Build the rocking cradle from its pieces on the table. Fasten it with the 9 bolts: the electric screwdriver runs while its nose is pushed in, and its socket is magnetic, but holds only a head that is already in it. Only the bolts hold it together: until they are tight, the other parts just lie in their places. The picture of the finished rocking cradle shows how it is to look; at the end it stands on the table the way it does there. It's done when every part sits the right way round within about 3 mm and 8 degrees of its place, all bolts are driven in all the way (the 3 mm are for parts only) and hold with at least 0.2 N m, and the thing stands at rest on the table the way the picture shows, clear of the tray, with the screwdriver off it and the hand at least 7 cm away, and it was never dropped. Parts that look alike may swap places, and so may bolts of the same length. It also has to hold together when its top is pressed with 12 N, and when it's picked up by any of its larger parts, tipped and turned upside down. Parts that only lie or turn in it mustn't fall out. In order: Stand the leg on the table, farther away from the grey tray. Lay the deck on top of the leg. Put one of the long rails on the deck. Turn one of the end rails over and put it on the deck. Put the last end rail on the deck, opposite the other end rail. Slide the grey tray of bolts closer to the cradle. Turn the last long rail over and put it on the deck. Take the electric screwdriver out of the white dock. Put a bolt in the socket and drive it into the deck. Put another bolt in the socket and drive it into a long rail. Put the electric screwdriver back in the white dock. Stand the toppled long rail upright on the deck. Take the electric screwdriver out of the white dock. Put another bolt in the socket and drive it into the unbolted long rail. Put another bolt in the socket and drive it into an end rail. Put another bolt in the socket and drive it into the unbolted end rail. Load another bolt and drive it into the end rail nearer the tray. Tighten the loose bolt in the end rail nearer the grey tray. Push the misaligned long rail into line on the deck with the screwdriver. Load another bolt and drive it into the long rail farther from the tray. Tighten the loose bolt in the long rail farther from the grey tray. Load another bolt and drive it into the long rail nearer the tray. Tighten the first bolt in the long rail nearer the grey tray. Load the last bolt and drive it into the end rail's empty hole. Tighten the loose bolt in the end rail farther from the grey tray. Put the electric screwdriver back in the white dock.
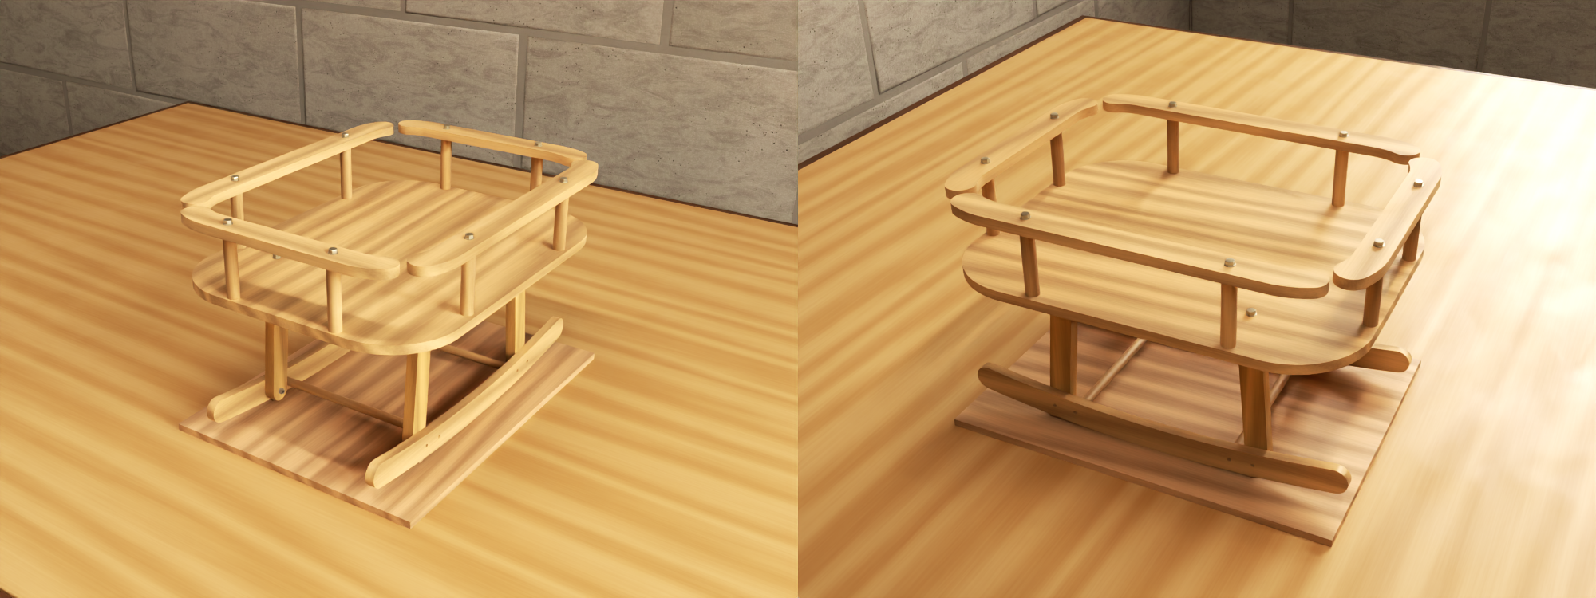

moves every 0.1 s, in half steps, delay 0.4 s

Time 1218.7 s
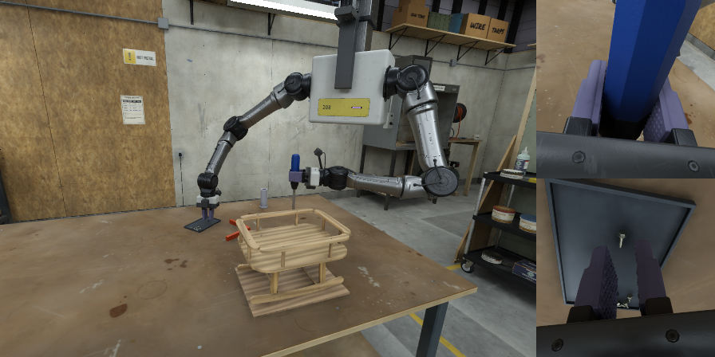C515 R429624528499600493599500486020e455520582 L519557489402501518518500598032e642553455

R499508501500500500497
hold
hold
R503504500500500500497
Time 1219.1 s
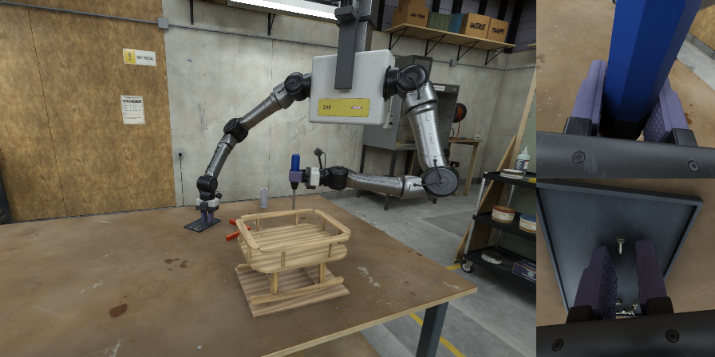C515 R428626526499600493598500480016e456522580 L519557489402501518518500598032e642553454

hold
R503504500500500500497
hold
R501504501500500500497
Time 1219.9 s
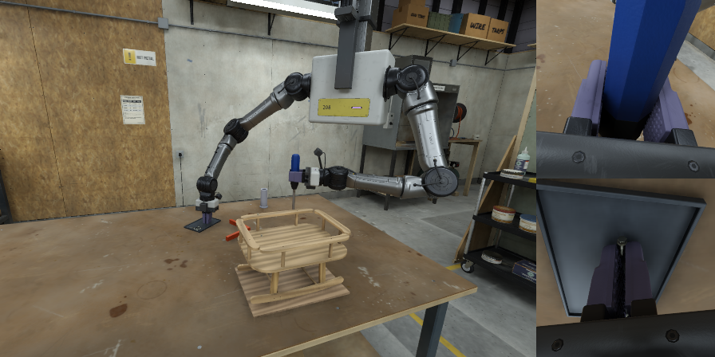C515 R428627527499600493598500480005e456523579 L519557489402501518518500598032e642553454

R500504500500500500508
hold
hold
hold
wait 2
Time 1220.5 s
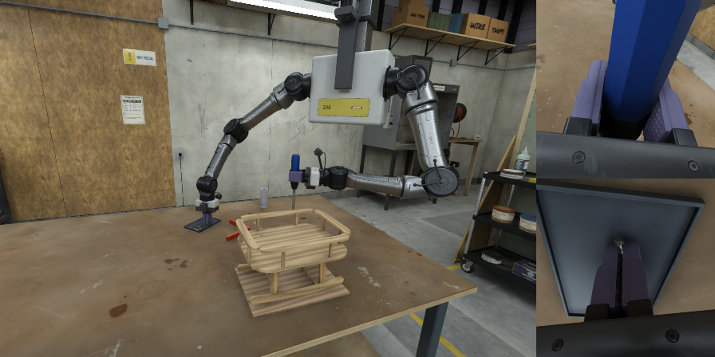C515 R428627526499600493598500480002e456523579 L519557489402501518518500598032e642553454

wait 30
R500502500 L499496499500498500500
R500486500 L490478495500492500500
R499466499497502500500 L481458491500484500500
R500452494493514495500 L461440481500474500500
R509450489488528490500 L444428475500464500500
R523452481482542481500 L430424472500460500500
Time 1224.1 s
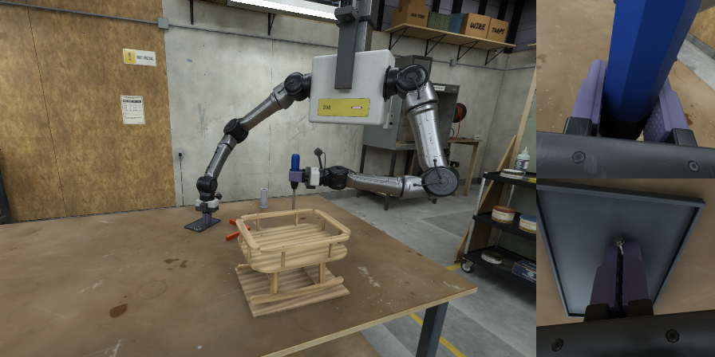C515 R428627526499600493598500480002e456523579 L519557489401501517517500599032e642553454

R538456476478550474500 L423430470500458500500
R549462471479554471500 L421442470500454500500
R557466467479554468500 L426456473500452500500
R560470464480554464500 L443484479500456500500
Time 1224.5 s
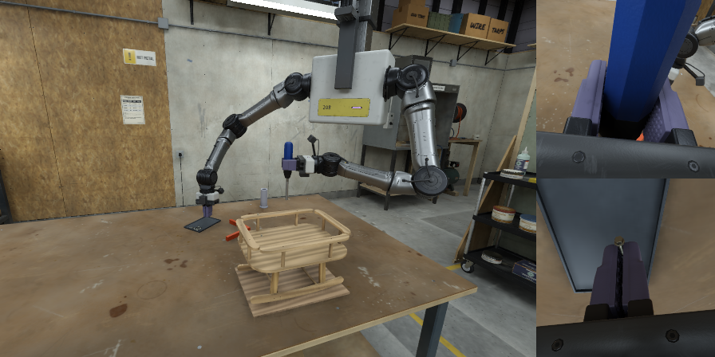C515 R430617525502599487594493466002e454517584 L509543484400501495495500600032e631552450

R560474461483552461500 L461506484500466500500
R564476457486550458500 L481512491500480500500
R567476457488550457500
R567474455488548454500
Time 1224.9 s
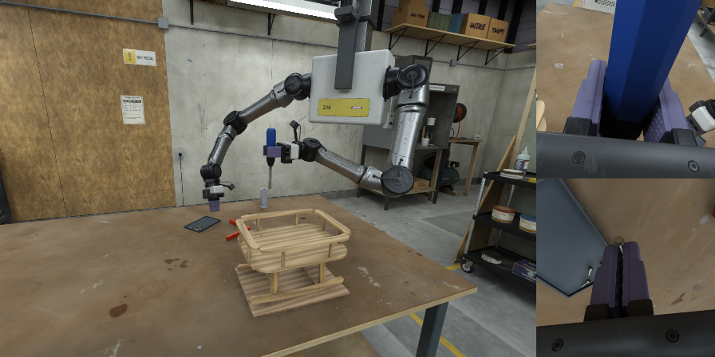C515 R439610519513595470573470439002e454513591 L495533479406501467467500594032e609554460

R567472457489544453500
R567472457492542450500
R568472459494542449500
R567472457495538447500e517522501
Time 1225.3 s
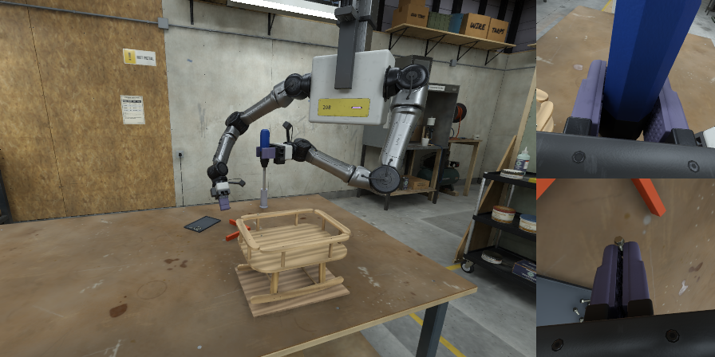C515 R454603509527583451527444421002e456514594 L489534477412501452452500588032e602556469

R564472457495536445500
R560468456497534443500
R561466457498530442500
R557466458498526439500
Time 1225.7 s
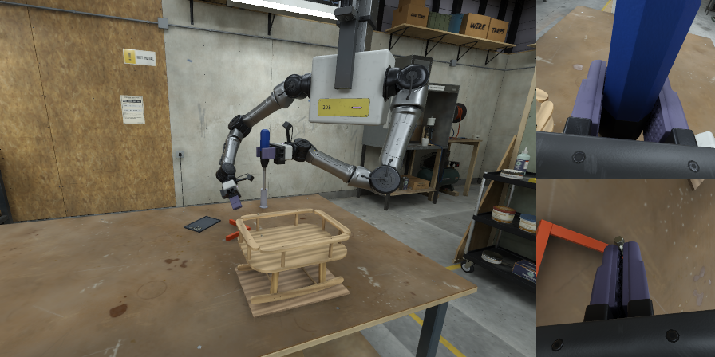C515 R469597500537567436479439424002e459518595 L489534477412501452452500588032e603556469

R554466458500524438500 L500498500
R553462460501520439500
R551458464501518442500
R537462472502512452500
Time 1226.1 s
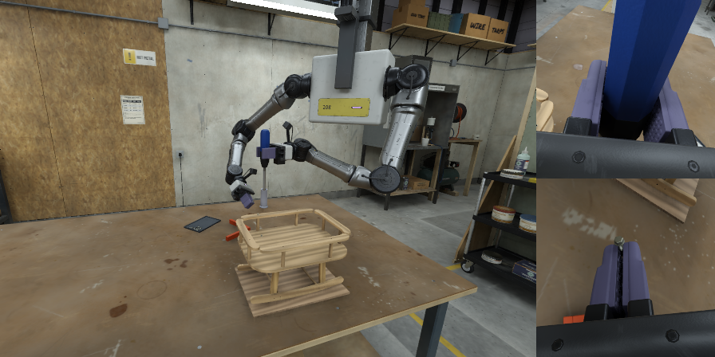C515 R482590491545548425438456435002e464524595 L489534477412501452452500588032e603555469

R521470481501508466500
R506482489501504483500
hold
hold
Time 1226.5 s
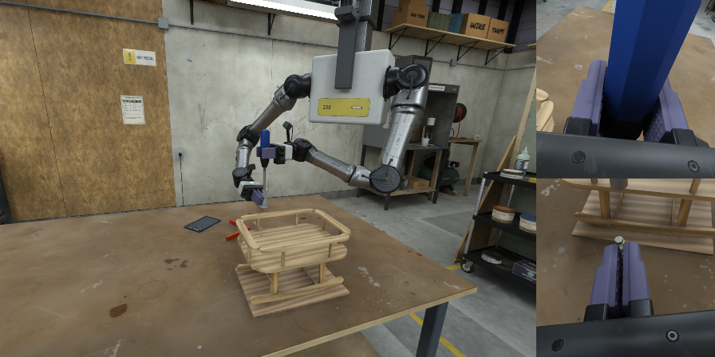C515 R493582483550528418417490446002e471532593 L490534477412501452452500588032e603555469

hold
hold
hold
hold
hold
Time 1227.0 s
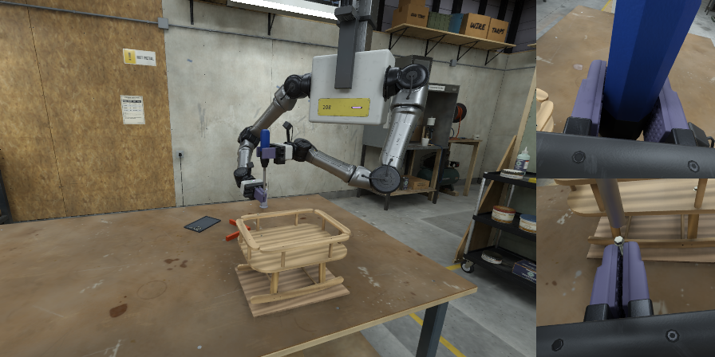C515 R494579481551523417415499448002e472534593 L490534477412501452452500588032e603555469

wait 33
R501494499
R502488496
R500484494
R499484496
R500484497
R500484497
R500484497
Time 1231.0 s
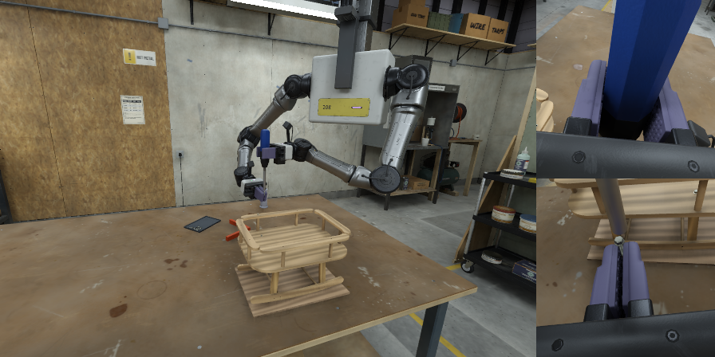C515 R495578480551523417415499448002e472533593 L490534477412501452452500588032e603555469

R500484500499500499508
hold
R501492501
R501494499489498494500
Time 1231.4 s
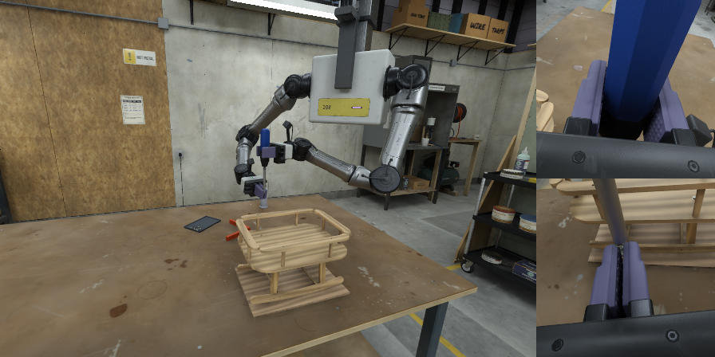C515 R494575480551523417415499448003e470531593 L489533477412501452452500588032e602555469

R502494496478498488500
R502496496474500483500
R502494496474502483500e565550497
R500494497482500489500
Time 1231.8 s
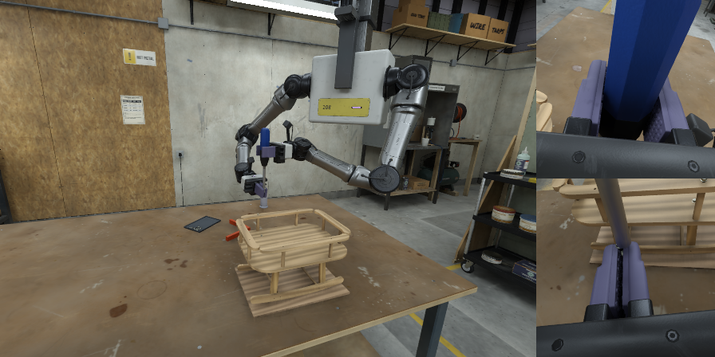C515 R495574480551523417415500448002e469531593 L489533477412501452452500588032e602555469

hold
R499498499
R499504499e517512498
R500504500
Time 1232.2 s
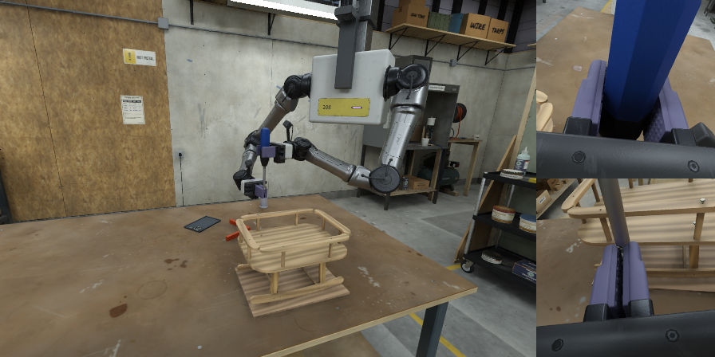C515 R495574479552503415415499448003e480540593 L489533477412501452452500588032e602555469

hold
hold
hold
R501498499499500499500
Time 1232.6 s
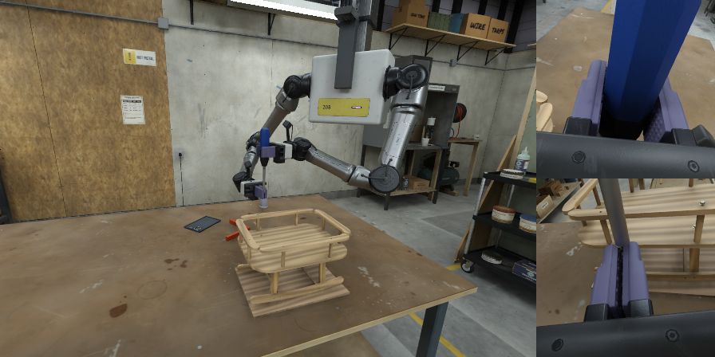C515 R495574479553502415415499447002e483542592 L489533477412501452452500588032e602555469

hold
hold
hold
hold
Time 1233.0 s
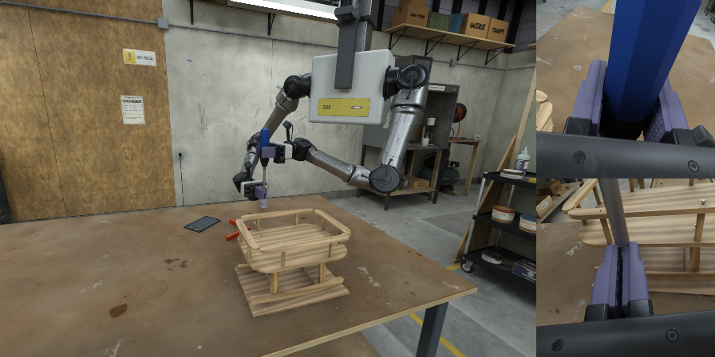C515 R495575479553501415415499447002e484543592 L489533477412501452452500588032e602555469

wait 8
R500500500
R500506500
R499510501
R497512503
R497512503
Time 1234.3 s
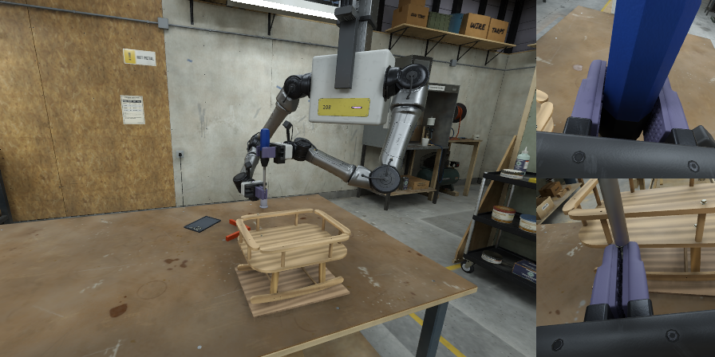C515 R495575479553501415415500447002e484543592 L489533477412501452452500588032e602555469

hold
hold
hold
hold
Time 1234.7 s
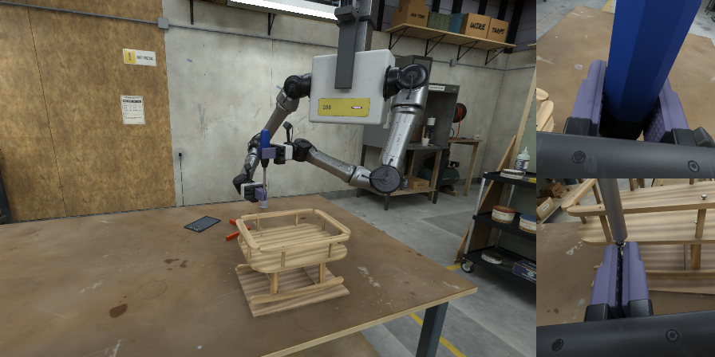C515 R495577479553500415415500447002e485544592 L490534477412501452452500588032e603555469

hold
hold
hold
hold
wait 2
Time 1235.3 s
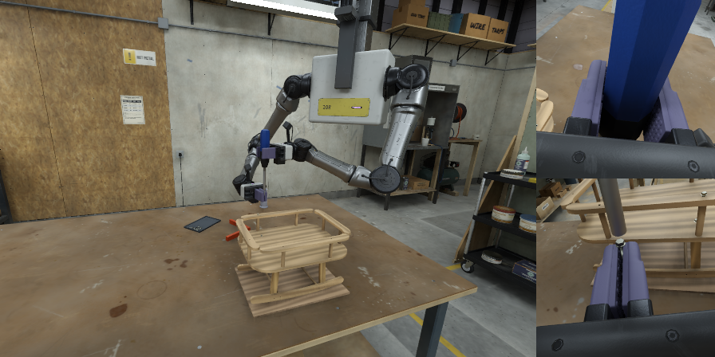C515 R495577479553500415415500447002e486544591 L490534477412501452452500588032e603555469

hold
hold
hold
hold
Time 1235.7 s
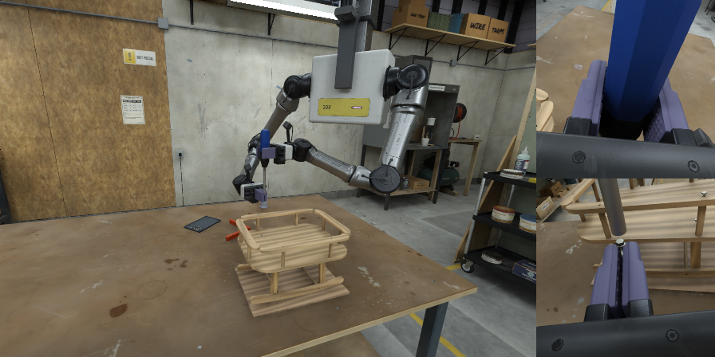C515 R495577479553501415415500447002e486544591 L490534477412501452452500588032e603555469

hold
hold
hold
hold
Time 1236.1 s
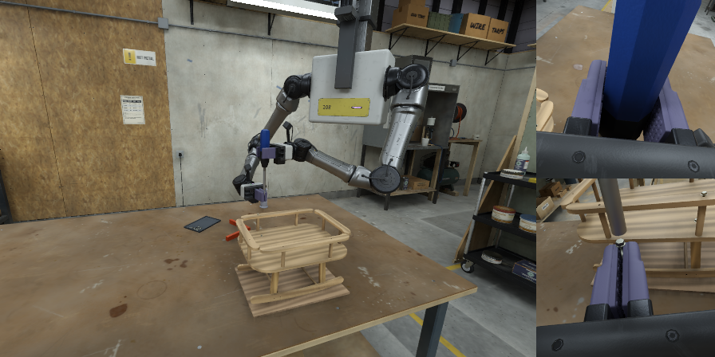C515 R495577479553501415415500447002e486544591 L490534477412501452452500588032e603555469

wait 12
R497496500
R497490500501502501500
R497488500
R500488500501500501500
R500488500
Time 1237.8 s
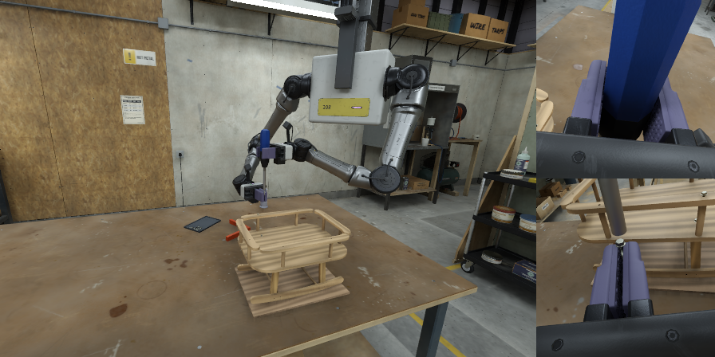C515 R495577479553501415415500447002e486544591 L490534477412501452452500588032e603555469

R501484499
R501486499
hold
hold
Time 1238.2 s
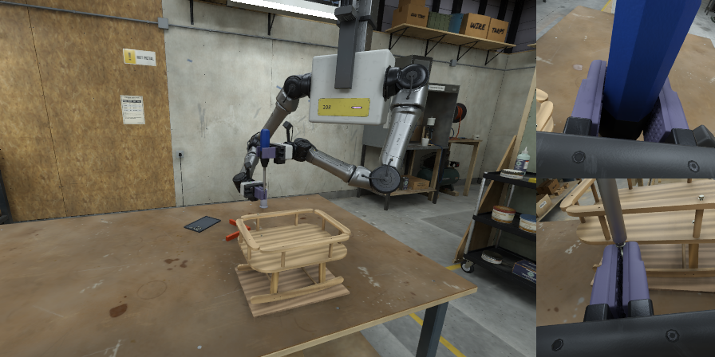C515 R495575480552502415415499448002e484543593 L490534477412501452452500588032e603555469

R497494497497500497500
hold
R500496500
R501500501
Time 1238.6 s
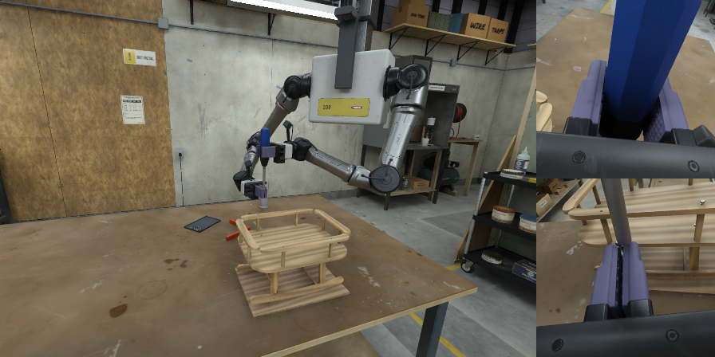C515 R495574480553503415415499447002e484542593 L489533477412500452452500588032e602555469

R503508500
R501506499497500500500
R501502499
hold
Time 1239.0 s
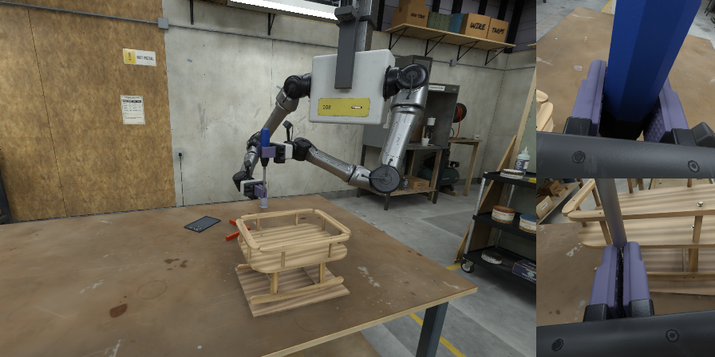C515 R495574479552502415415500448003e484542593 L490533477412501452452500588032e602555469

hold
hold
hold
hold
hold
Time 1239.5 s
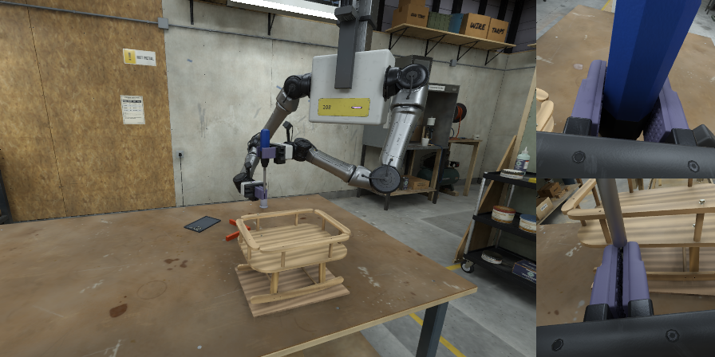C515 R495575479552501415415499448002e485543592 L490534477412502452452500588032e603555469

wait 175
R500502500
R500504500500500500520
hold
hold
R499502501
hold
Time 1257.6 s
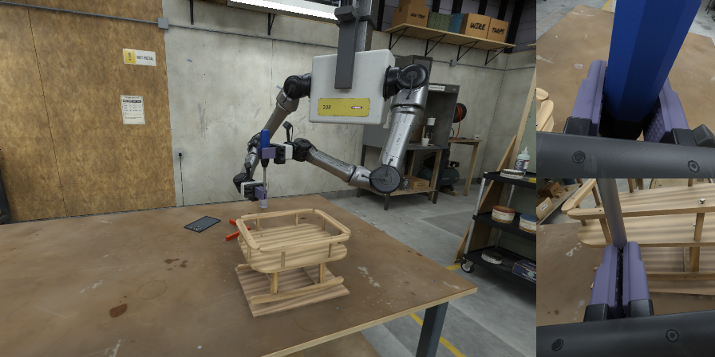C515 R495575479552501415415499448002e485543592 L490534477412502452452500588032e603555469

hold
R499500501
R493502510
R485504519
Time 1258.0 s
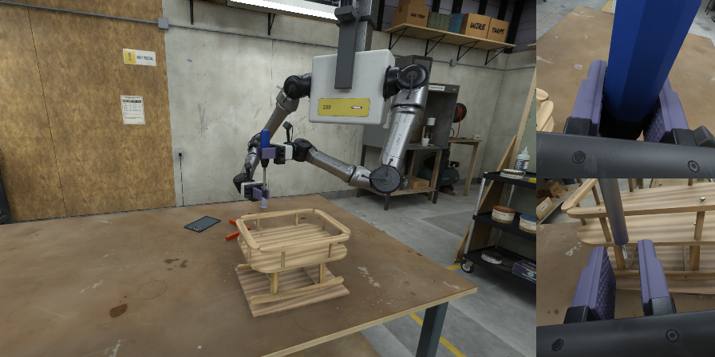C515 R495576479552501415415499448022e485543592 L490534477412501452452500588032e603555469

R483506523
R489506521 L499494499
R494502511 L502480490
R500496500e507504502 L505466476
R506486489 L506458451
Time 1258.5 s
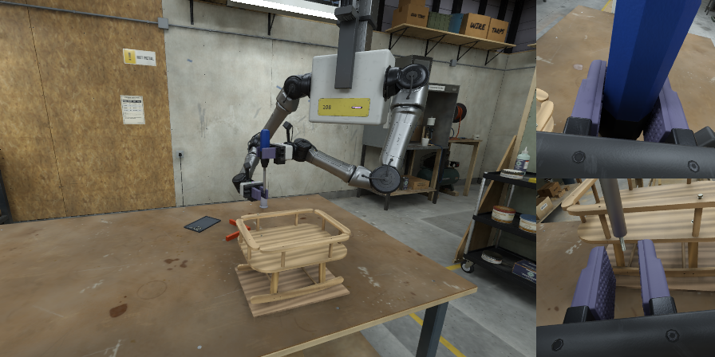C515 R494576481552501415415499448022e485543594 L490534477412501452452500588032e603555469

R515474478e503506494 L511460430
R526460457 L516468417
R539452439 L518476413
R545452431 L514480409
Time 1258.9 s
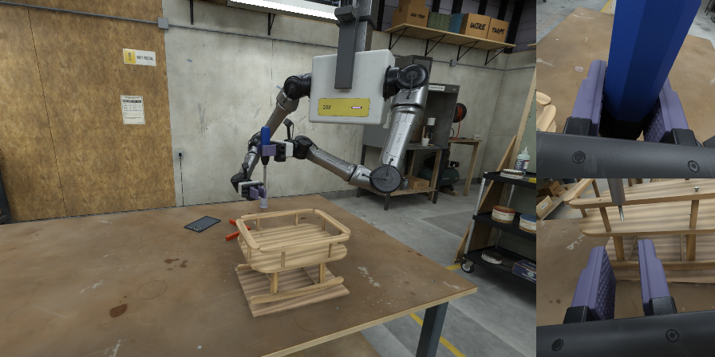C515 R492576484552501415415499448022e486542595 L490530475412501452452500588032e602555467

R545454431 L510484407
R542454434 L511488406
R540452434 L513494401
R540452434 L513498399
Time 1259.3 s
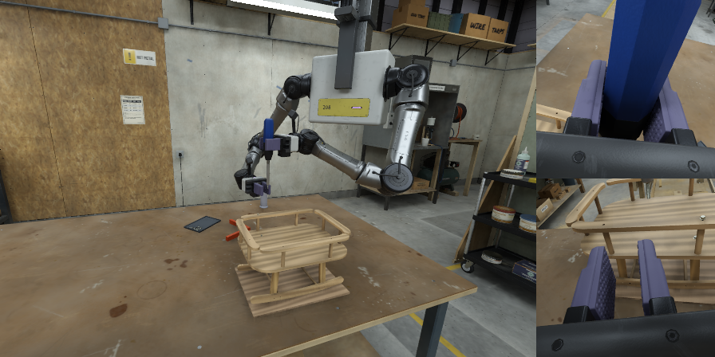C515 R497569476552501415415499448022e485544592 L493524458412501452452500588032e606551454

R536452439 L513500399
R524458459 L515506402
R511468479 L518512402
R503484494 L517516403
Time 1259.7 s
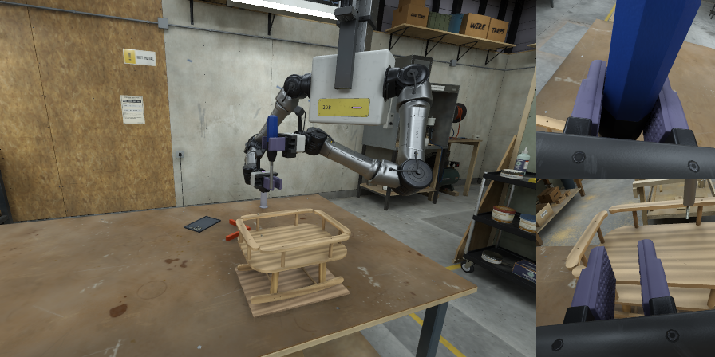C515 R507559461552501415415499448022e481545581 L495521438412501452452500588032e612545441

L514520403
R500500500 L514524403
L512532410
L512544427
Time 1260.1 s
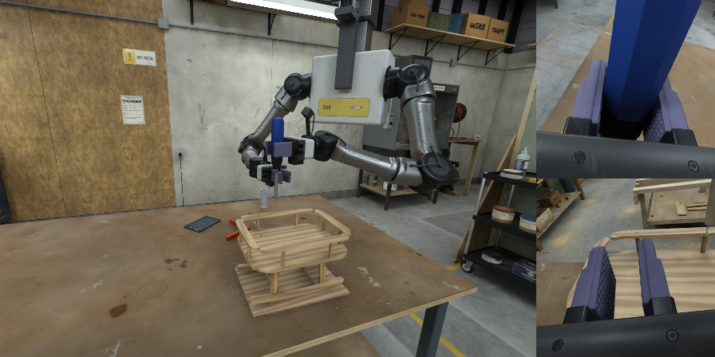C515 R512550452552501415415499448022e474543571 L499523416412501452452500588032e619539432

L508552449
L504548478
L500536494
L499518501
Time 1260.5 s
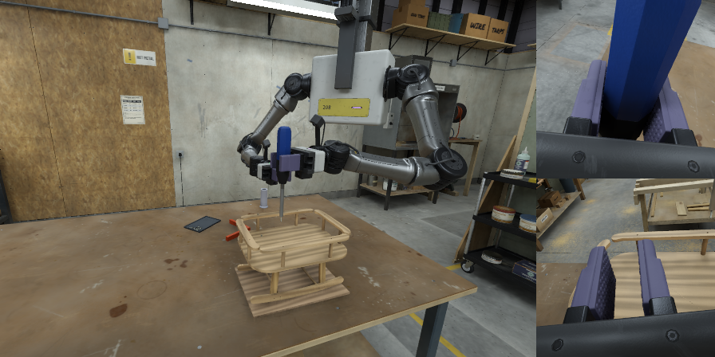C515 R513549451552501415415499448022e474543571 L501527398412501452452500588032e623535427

hold
hold
hold
hold
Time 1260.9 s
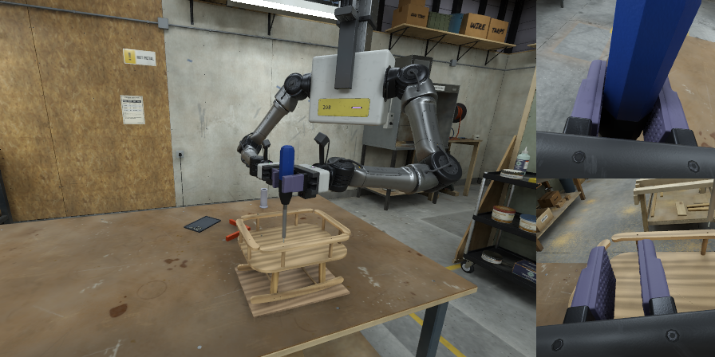C515 R513549452552501415415499448022e474543571 L503538388412501452452500588032e622539432

hold
hold
hold
hold
hold
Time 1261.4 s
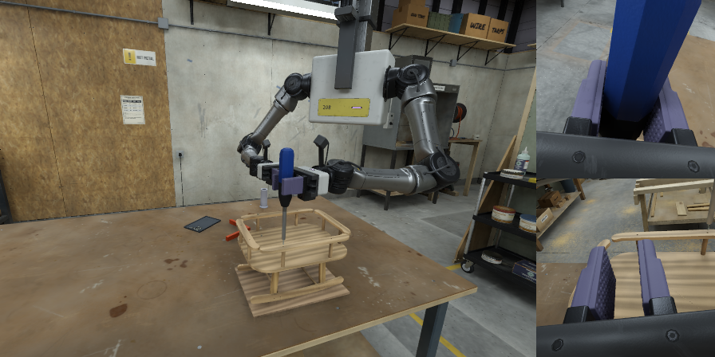C515 R513549451552501415415499448022e474543571 L502539389412501452452500588032e622539432

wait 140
L500502500
L501506501
L501506501
hold
hold
hold
hold
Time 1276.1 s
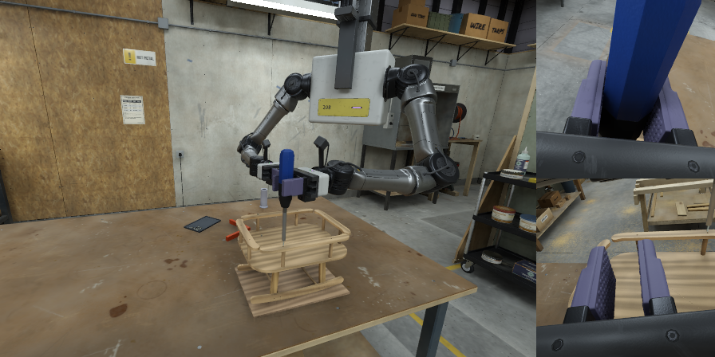C515 R513549451552501415415499448022e474543571 L503540389412501452452500588032e622540433

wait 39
L499500499
L499504499
hold
L500502500
hold
L499500499
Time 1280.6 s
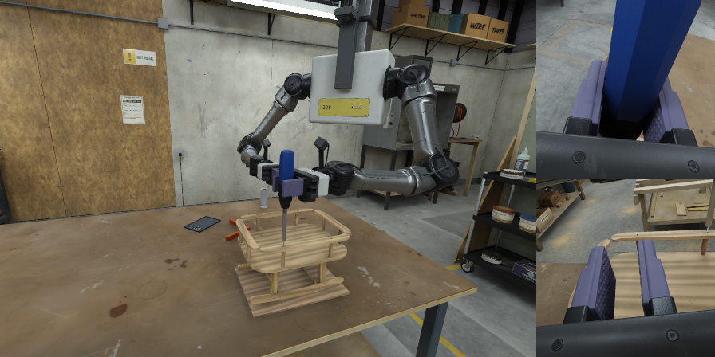C515 R513549451552501415415499448022e474543571 L503540389412501452452500588032e622540433

L499500501
hold
hold
hold
hold
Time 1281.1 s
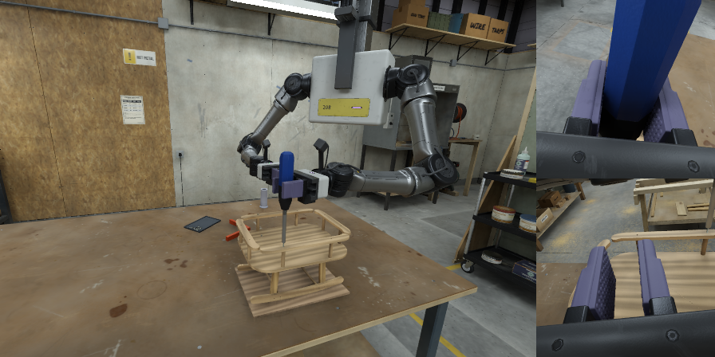C515 R513549451552501415415499448022e474543571 L503541389412501452452500588032e621541434

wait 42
L501502499
L501504499
L501506499
L500506500
L500504500
hold
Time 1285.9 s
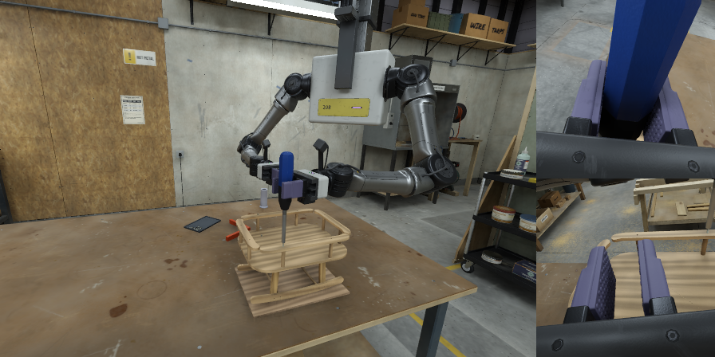C515 R513549451552501415415499448022e474543571 L503541389412501452452500588032e621541434

hold
hold
hold
hold
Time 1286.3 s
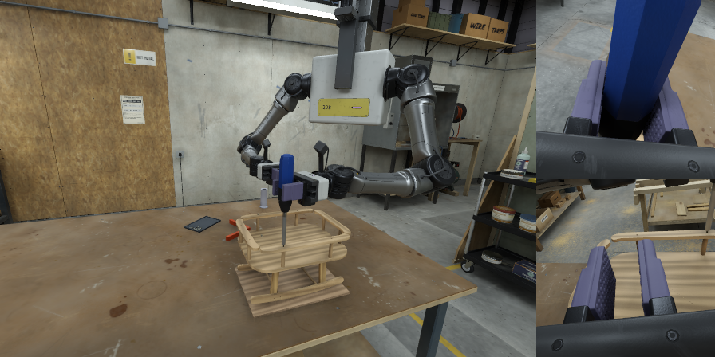C515 R513549451552501415415499448022e474543571 L503542389412501452452500588032e621542435

hold
hold
hold
hold
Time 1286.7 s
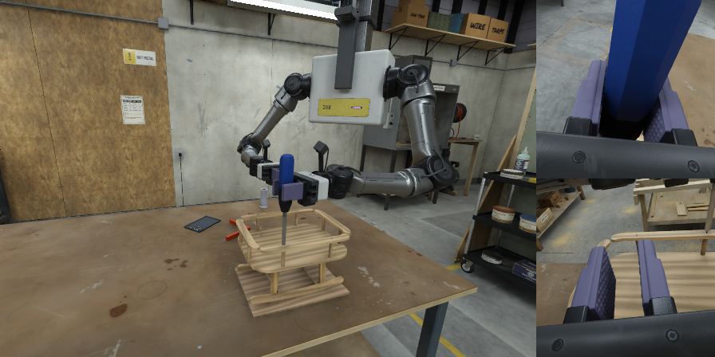C515 R512549451552501415415499448022e474543571 L503542389412501452452500588032e621542435

hold
hold
hold
hold
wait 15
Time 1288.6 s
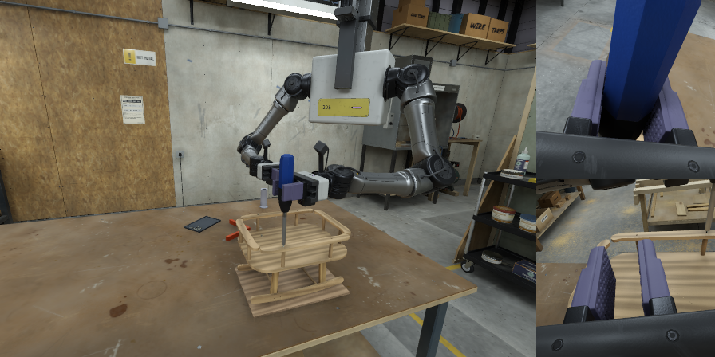C515 R512549451552501415415499448022e474543571 L503542389412501452452500588032e621542435

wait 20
L503502500
L503504500
L503506500
L501506501
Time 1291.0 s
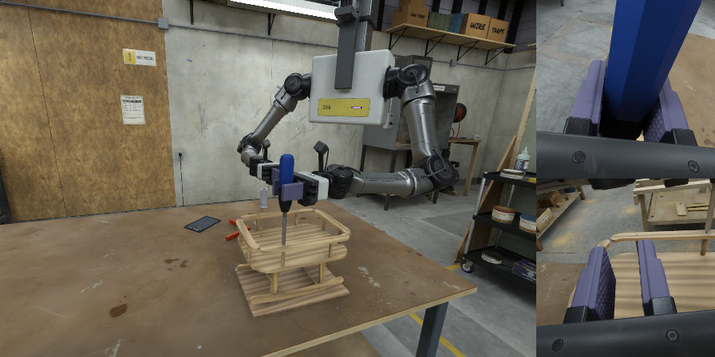C515 R512549451552501415415499448022e474543571 L503542389412501452452500588032e621542435

hold
L503506503
L500504503
L500506503
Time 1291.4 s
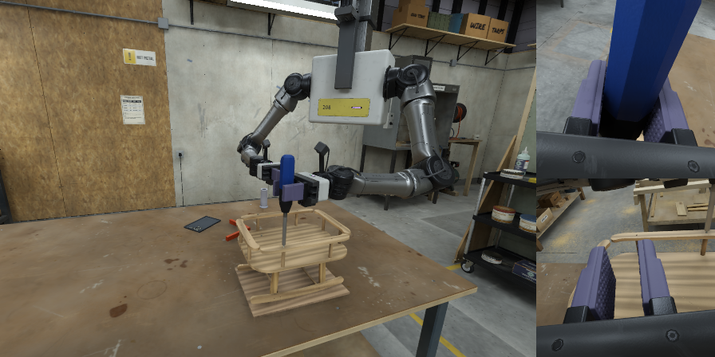C515 R512549451552501415415499448022e474543571 L503543389412501452452500588032e621542436

L499506501
L500506500
hold
L503506500500500500500
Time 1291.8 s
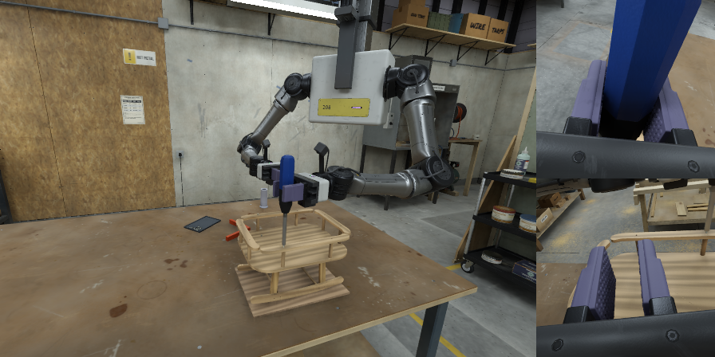C515 R512549451552501415415499448022e474543571 L503543389412500452452500588032e621543436

hold
hold
L503504503
L503506503
